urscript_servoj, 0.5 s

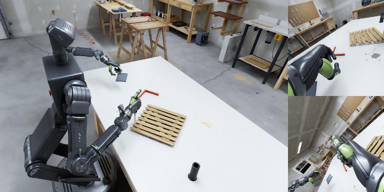R joints -22 33 -2 133 109 -15 11, 371 -125 246, 24 96 11, 95 -26 15, 0, tips 66 95 79, 22 35 64, 6 32 58, -12 29 53, -27 35 68. L joints 9 79 -18 119 100 -35 -5, 416 248 170, 4 -43 -90, -84 47 -26, 4, tips 18 -33 106, 18 -61 108, 7 -44 74, -10 -40 66, -21 -39 60. Torso joints 397. Base. Camera -53 -999 942, 41 70 -59, 88 -48 4
servoj([-0.3899, 0.5801, -0.0331, 2.3190, 1.9075, -0.2558, 0.1962]) # right
rq_move(255) # right
set_thumb([0.066, 0.095, 0.079]) # right
set_index([0.022, 0.035, 0.064]) # right
set_middle([0.006, 0.032, 0.058]) # right
set_ring([-0.012, 0.029, 0.053]) # right
set_little([-0.027, 0.035, 0.068]) # right
servoj([0.1485, 1.3840, -0.3111, 2.0827, 1.7535, -0.6125, -0.0959]) # left
rq_move(244) # left
set_thumb([0.018, -0.033, 0.106]) # left
set_index([0.018, -0.061, 0.108]) # left
set_middle([0.007, -0.044, 0.074]) # left
set_ring([-0.010, -0.040, 0.066]) # left
set_little([-0.021, -0.039, 0.060]) # left
set_torso([0.397])
set_base([0.000, 0.000, 0.0000])

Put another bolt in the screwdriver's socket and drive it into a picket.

servoj([-0.3890, 0.5759, -0.0348, 2.3130, 1.9061, -0.2614, 0.1894]) # right
rq_move(254) # right
set_thumb([0.065, 0.095, 0.079]) # right
set_index([0.022, 0.037, 0.061]) # right
set_middle([0.005, 0.036, 0.056]) # right
set_ring([-0.012, 0.031, 0.050]) # right
set_little([-0.027, 0.036, 0.065]) # right
servoj([0.3316, 1.4083, -0.3646, 2.1528, 1.4724, -0.9276, 0.0349]) # left
set_index([0.018, -0.061, 0.107]) # left
set_ring([-0.010, -0.041, 0.066]) # left
